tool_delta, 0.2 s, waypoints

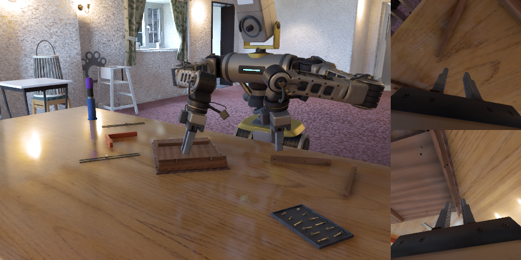R -29 318 965, -26 96 -5, 17 0 -99, 23. L 243 295 953, 13 95 28, 8 27 -96, 36. Base. Camera 1151, 0 26 97, 100 0 0

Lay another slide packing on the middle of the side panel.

R500500500 L522517506479521512500
